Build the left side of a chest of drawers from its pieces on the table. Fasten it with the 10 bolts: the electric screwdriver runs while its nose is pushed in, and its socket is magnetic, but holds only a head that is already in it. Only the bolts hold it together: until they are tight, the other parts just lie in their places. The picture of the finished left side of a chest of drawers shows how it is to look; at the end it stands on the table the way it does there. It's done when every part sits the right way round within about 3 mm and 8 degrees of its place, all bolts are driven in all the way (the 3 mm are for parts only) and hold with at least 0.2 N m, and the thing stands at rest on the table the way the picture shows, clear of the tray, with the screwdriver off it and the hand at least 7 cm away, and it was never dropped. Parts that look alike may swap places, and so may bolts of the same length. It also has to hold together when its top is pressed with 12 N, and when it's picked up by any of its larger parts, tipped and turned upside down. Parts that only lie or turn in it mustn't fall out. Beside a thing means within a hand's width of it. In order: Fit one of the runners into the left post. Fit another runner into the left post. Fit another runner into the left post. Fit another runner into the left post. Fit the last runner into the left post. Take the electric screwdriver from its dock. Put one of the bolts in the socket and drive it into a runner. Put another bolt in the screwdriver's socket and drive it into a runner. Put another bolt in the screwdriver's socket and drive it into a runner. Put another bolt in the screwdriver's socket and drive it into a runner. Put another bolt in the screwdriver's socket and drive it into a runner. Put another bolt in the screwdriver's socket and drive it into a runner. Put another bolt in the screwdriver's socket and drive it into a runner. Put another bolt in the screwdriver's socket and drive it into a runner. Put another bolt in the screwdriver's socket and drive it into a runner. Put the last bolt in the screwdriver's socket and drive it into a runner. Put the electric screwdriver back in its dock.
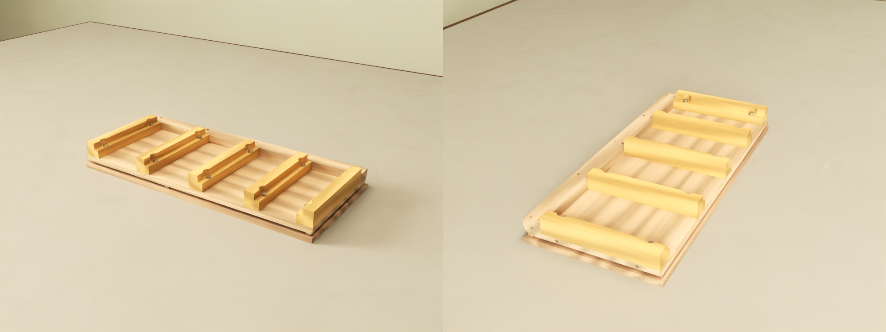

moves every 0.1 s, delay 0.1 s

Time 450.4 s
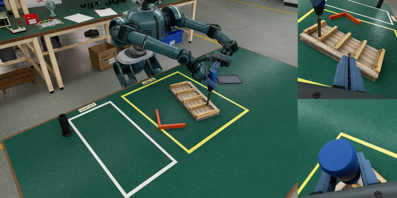C537 R584653486575564483479499402035e473599516 L589660534434543438431499573002e616642641

R496499490508500498500
R496500488509500497500
R495500488509500497500
R496501489509500497500
R496501489509501498500
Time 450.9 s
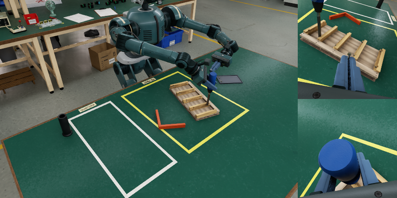C537 R582653481579561494480516403035e470610512 L589660534434543438431499573002e616642641

R496502489509501498500
R496502490509500497500
R496502490509500497500
R497502491508500498500
R498499495505500499500
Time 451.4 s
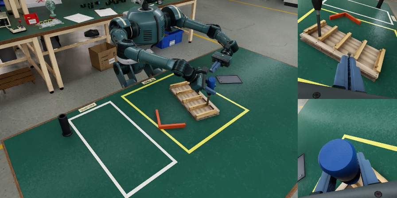C537 R580654475582557504481534408035e471618512 L589660533434543438431499573002e616642641

R500496499
R500493500
R500491500
R499486502499499500500
R499479506499498499500
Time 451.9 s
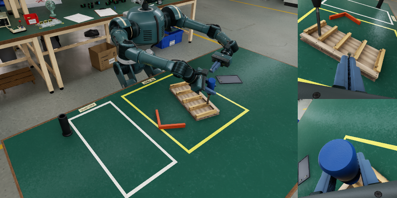C537 R580652474582556506482536409035e472616512 L589660533434543438431499573002e616642641

R501472516498496498500
R503468527497493497500
R504467535496490496500
R503468539496489495500
R503471542495489494500e489487500
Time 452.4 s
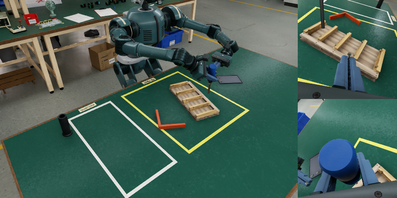C537 R581638485584553512493532406035e468611512 L589660534434543438431499573002e616642641

R503472543495489494500
R502474543495488494500
R501477541495489493500
R502480541495489493500
R503483540496490493500
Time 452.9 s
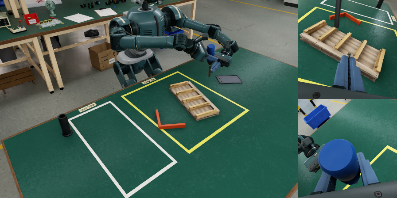C537 R582622510586544526518521404035e462605512 L589660533434543438431499573002e616642641

R504490535496491494500
R504497527497493496500
R504503519498496497500
R503507512499498498500
R502507506
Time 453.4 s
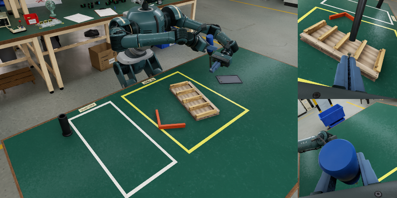C537 R585620526585539534532513406035e464607512 L589660534434543438431499573002e616642641

R502505502
R501504501 L500499500
R501504500
R501503500
R500502501
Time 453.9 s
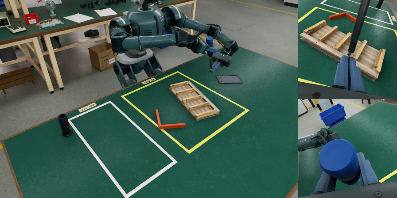C537 R586623527585539535532513406035e464608511 L589660533434543438431499573002e616642641

R500501501
hold
R500500500
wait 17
R500500499
R501500498
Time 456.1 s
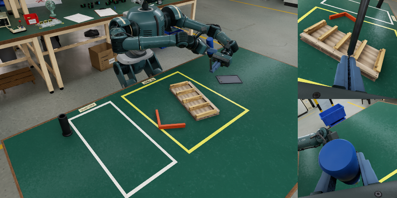C537 R586624527585539535532513406035e464608511 L589660533434543438431499573002e616642641

hold
R501500499
R501500499
hold
R500500501
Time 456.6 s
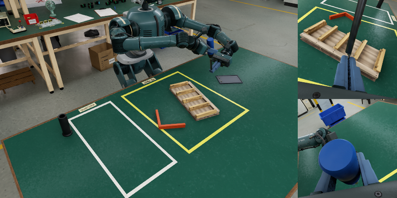C537 R586624526585539535532513406035e465609511 L589660533434543438431499573002e616642641

R499501502
R499502503
R500504503
R501505503
R501506503
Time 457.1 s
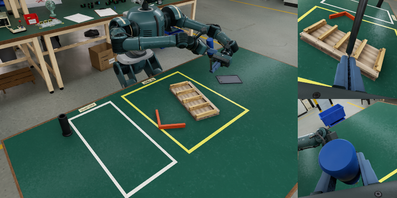C537 R586624527586539534532512406035e464609511 L589660534434544438431499573002e616642641

R501506503
R501506502
R501505502
hold
R501504502
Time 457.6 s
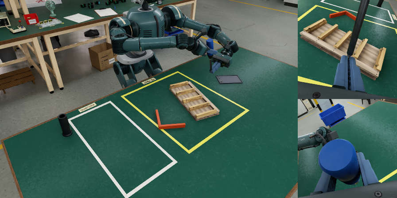C537 R586625527586538535532513406035e465610511 L589660534434544438431499573002e616642641

hold
R500501501
R500499500
R500499499
R500500500
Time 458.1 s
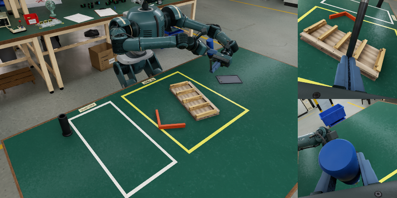C537 R586625527586538535532513406035e465609511 L589660533434543438431499573001e616642641

hold
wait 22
L500500500499500500514
L500500500499500500513
hold
hold
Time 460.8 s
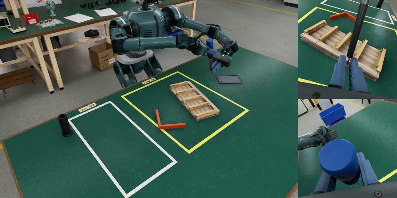C537 R586625527585539535533513406035e465609511 L589660533434543438431500573014e616642641

L500500501
L502500503
R499498499 L504498505
R497499495500501501500 L508496508501500500500
R494499488499502502500e495493500 L512495511503500500500
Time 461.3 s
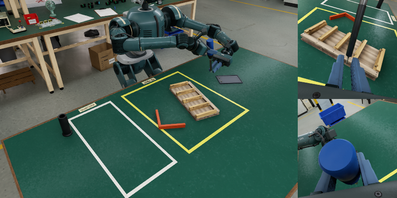C537 R586625527585539535532513406035e465609511 L590659534434543438431500573014e616642642

R489500477497505503500 L515497514508497498500
R484502467496507505500 L516500516515494497500
R480506458496508507500 L516505516523491495500
R478508451495510508500 L517511516529488493500
R477511450494510508500 L518514516531485492500
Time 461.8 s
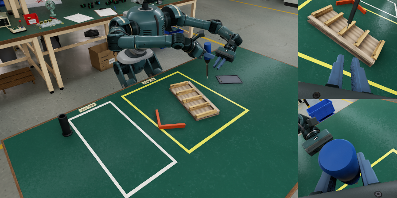C537 R578627510584549522520509402035e457604511 L599659542444563446423485562014e619630646

R476512451495510507500 L518516516532483490500
R477515453495510507500e490495501 L519519516531481488500
R478517456495509507500 L518522516528479487495
R483518466496508506500 L518524516526478486500
R489520475497506504500 L517525516524479485500
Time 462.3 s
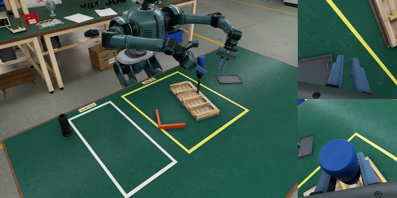C537 R565636484579562502501501400035e452603512 L609670550476594478404480519009e617619638

R494521486498503502500 L514527514519482486500
R498519495 L511527511513486489500
R500513499 L506525507508492493500e496501489
R500506500e501501500 L502521503504497497500
R500502501 L501514501501499499500
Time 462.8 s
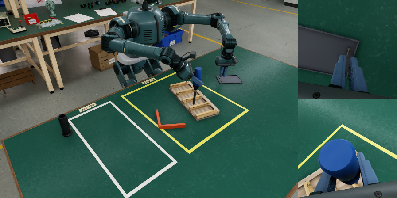C537 R563646479577564497497499400035e452607511 L615685556499600501401499490008e615619630

L500508500
R500501501500500501500 L499505501
hold
L500500500
hold
